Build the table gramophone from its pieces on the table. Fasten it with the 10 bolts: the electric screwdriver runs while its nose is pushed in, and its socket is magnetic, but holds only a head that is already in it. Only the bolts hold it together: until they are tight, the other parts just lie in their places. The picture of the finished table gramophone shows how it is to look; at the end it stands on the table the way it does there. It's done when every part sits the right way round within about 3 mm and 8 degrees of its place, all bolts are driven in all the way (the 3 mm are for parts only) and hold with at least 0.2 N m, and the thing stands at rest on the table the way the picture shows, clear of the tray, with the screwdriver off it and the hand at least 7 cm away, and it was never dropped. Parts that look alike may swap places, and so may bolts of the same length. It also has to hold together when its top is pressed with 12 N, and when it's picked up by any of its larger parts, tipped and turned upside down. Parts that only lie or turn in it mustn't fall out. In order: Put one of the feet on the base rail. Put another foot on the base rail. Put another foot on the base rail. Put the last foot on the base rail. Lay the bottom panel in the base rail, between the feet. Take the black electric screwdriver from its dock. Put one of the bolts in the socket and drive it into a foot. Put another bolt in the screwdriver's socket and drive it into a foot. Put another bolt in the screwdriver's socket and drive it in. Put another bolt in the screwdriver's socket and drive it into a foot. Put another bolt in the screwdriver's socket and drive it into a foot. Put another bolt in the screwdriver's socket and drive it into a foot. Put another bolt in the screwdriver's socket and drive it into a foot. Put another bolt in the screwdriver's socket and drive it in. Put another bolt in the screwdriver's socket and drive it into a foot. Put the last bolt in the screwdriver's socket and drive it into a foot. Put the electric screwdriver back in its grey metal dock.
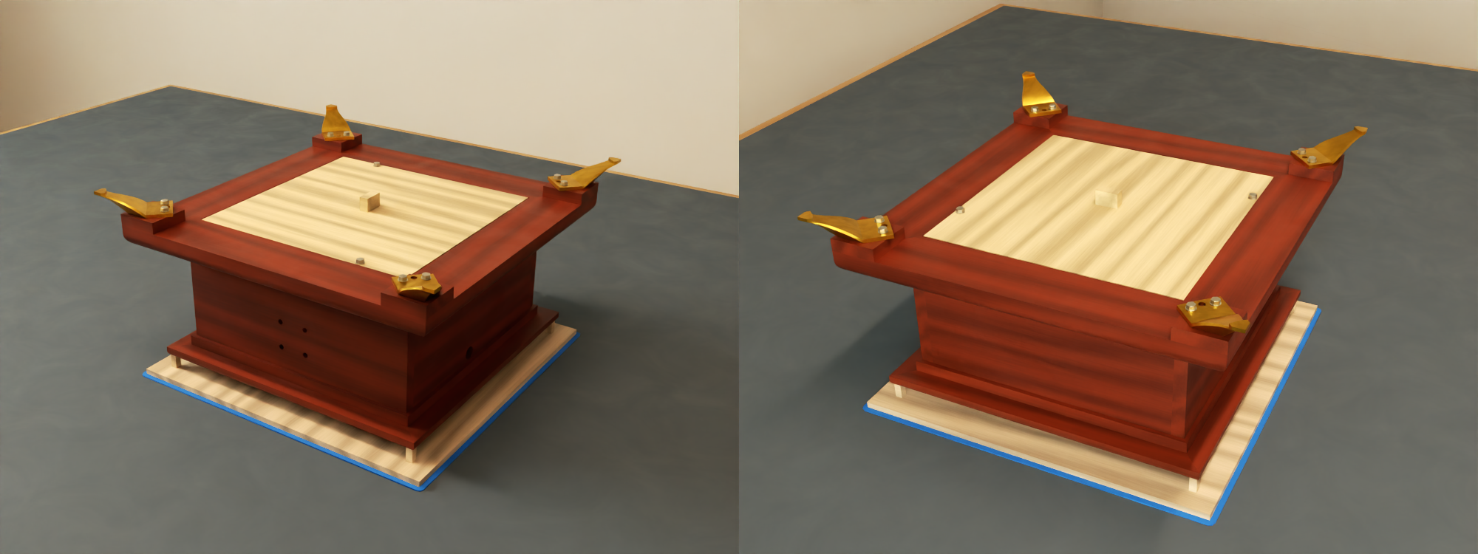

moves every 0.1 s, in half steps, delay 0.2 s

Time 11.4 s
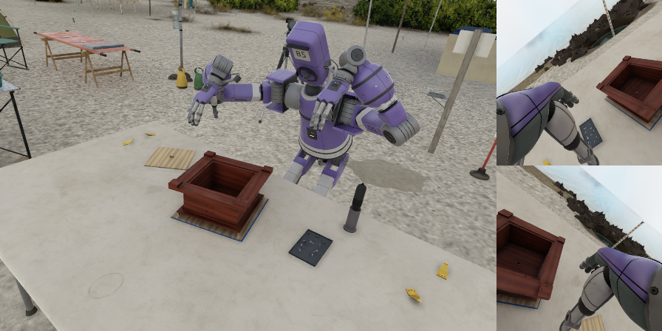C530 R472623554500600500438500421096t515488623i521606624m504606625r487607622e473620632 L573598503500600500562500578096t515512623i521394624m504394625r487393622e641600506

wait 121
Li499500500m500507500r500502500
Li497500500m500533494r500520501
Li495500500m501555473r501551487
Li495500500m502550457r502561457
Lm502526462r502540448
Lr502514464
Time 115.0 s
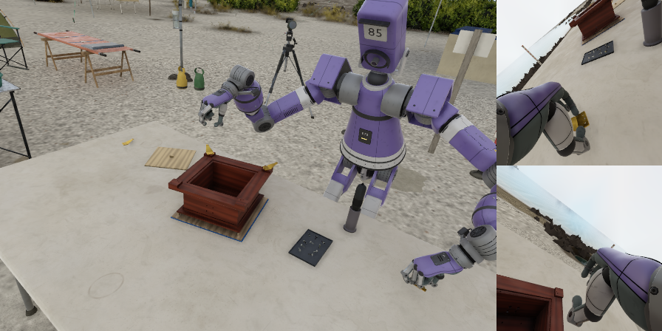C530 R480613509477594475436466431024t517520606i517574607m506543574r490540566e529630583 L640683412496600500600504495014t517473607i517434608m506455563r490457556e710614463

B500499500
B501496500
L500500500 B502493500
B503490500
B503487500
B504484500
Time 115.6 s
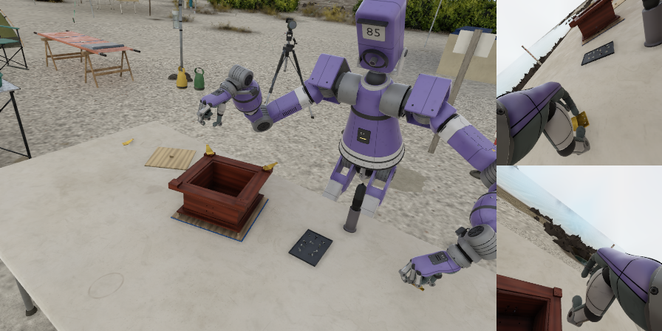C530 R478613510477594475436466431024t517520606i517574607m506543574r490540566e527630584 L638683413496600500600504495014t517473607i517434608m506455563r490457556e708614463

B505481500
B506477500
B506475500
B507473500
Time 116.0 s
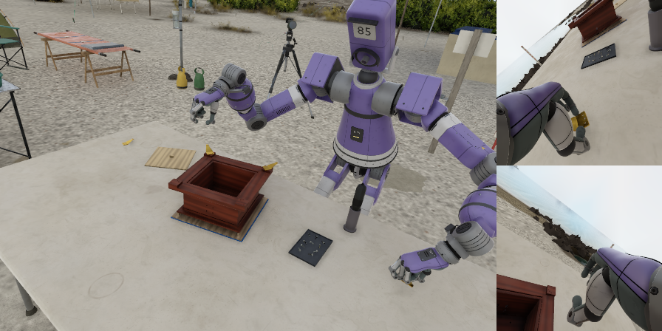C530 R471612513477594475436466431024t517520606i517574607m506543574r490540566e521630587 L631683416496600500600504495014t517473607i517434608m506455563r490457556e702614466

B507471500
B508468500
B508466500
B509465500
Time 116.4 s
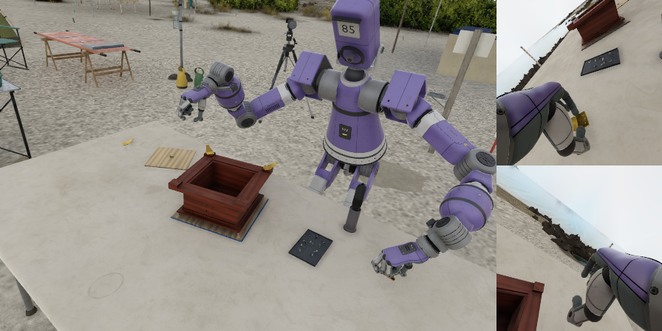C530 R461613518477594475436466431024t517520606i517574607m506543574r490540566e510630591 L621683420496600500600504495014t517473607i517434608m506455563r490457556e691614471

B509464500
B509463500
B510462500
B510462500
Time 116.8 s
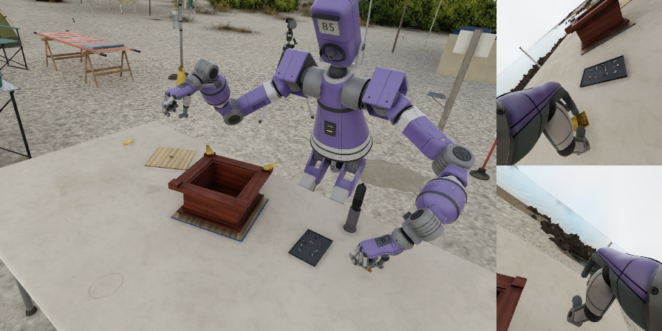C530 R444613525477594475436466431024t517520606i517574607m506543574r490540566e495630598 L605683427496600500600504495014t517473607i517434608m506455563r490457556e676614477

B510461500
B510460500
B510461500
B509462500
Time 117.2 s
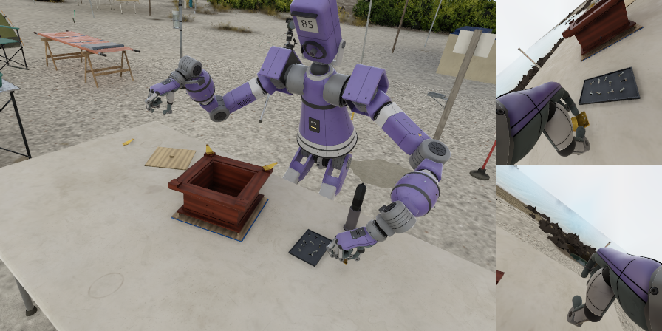C530 R428612532477594475436466431024t517520606i517574607m506543574r490540566e479630605 L589683434496600500600504495014t517473607i517434608m506455563r490457556e660614484

B509463500
B509465500
B509466500
B509466500
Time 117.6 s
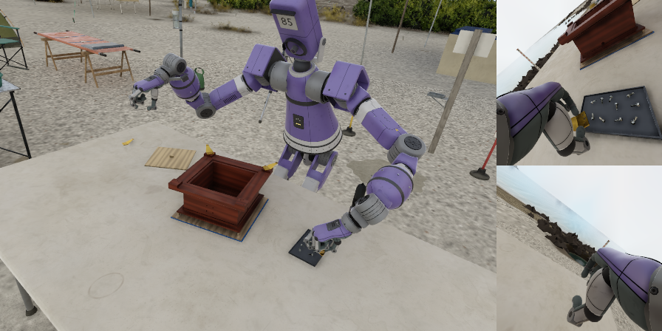C530 R412613539477594475436466431024t517520606i517574607m506543574r490540566e463630612 L573683442496600500600504495014t517473607i517434608m506455563r490457556e644614492

B508468500
B507470500
B506473500
B506476500
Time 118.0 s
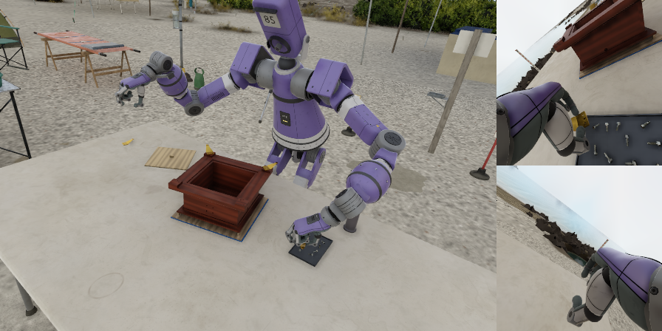C530 R398613545477594475436466431024t517520606i517574607m506543574r490540566e449630618 L559683448496600500600504495014t517473607i517434608m506455563r490457556e630614497

B506478500
B505480500
B504484500
B503487500
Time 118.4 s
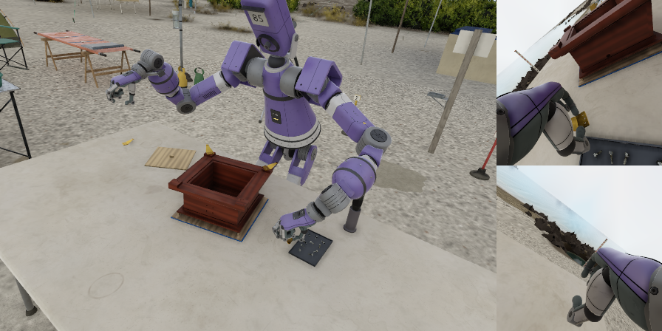C530 R389613549477594475436466431024t517520606i517574607m506543574r490540566e439630623 L549683452496600500600504495014t517473607i517434608m506455563r490457556e620614502

B503490500
Li502509496 B502493500
hold
hold
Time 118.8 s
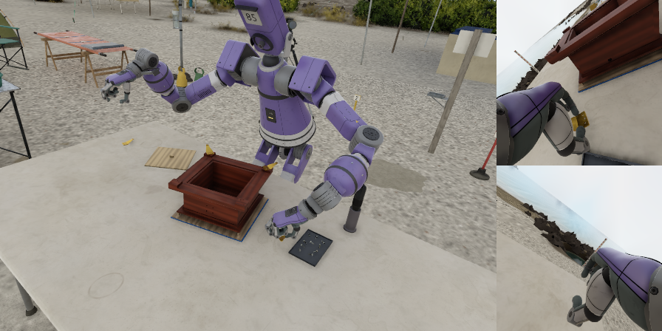C530 R384613551477594475436466431024t517520606i517574607m506543574r490540566e433630625 L545683454496600500600504495014t517473607i517434608m506455563r490457556e614614505

hold
hold
hold
hold
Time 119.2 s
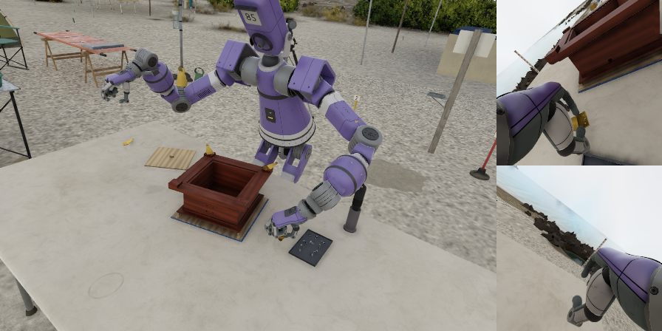C530 R384613551477594475436466431024t517520606i517574607m506543574r490540566e433630625 L544683454496600500600504495014t517474607i518434608m506455563r490457556e614614505

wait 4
Li501508496
hold
hold
hold
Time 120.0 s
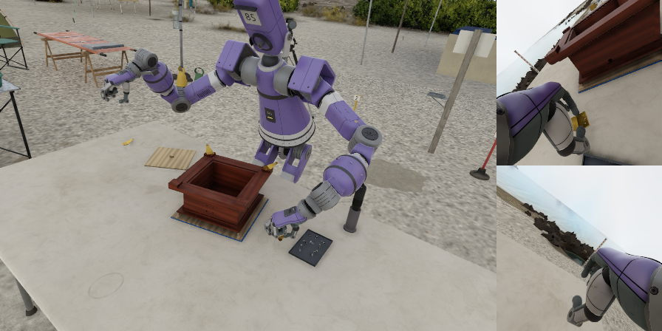C530 R383613552477594475436466431024t517520606i517574607m506543574r490540566e433630625 L544683454496600500600504495014t517473607i518434608m506455563r490457556e614614505

hold
L495488501500498500500
L485470503500492500500
L474446506500486500500
L465426510500482500500
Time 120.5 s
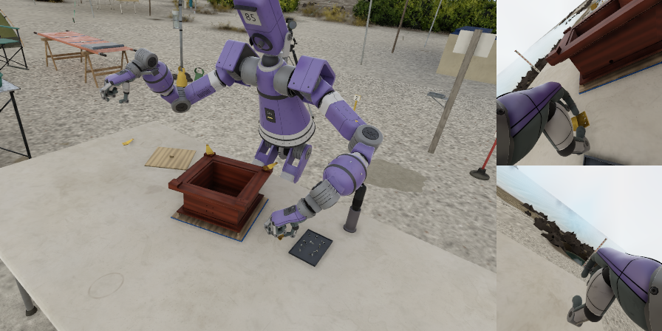C530 R384613551477594475436466431024t517520606i517574607m506543574r490540566e433630625 L544682454496600500600504495014t517473607i518434608m506455563r490457556e614614505

L459410511500480500500
L461408512500478500500
L459408511502476501500
L456410509502476501500
